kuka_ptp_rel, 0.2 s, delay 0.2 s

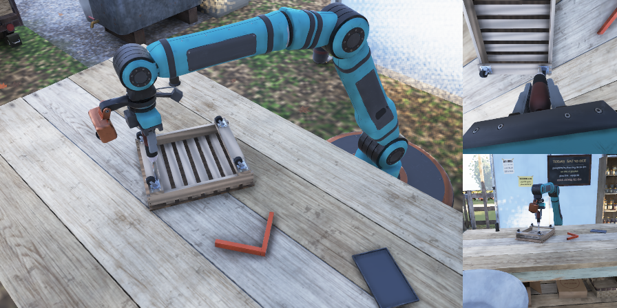R joints 22 25 66 0 88 -6, 848 -313 205, 0 -1 -100, 27 96 -1, 30. Base. Camera 1260 389 889, -52 -52 -68, -69 72 -1

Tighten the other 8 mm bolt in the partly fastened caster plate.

PTP_REL {A1 0.03, A2 0.08, A3 0.06, A4 0.00, A5 -0.12, A6 -0.03}
GRIP(0.0)
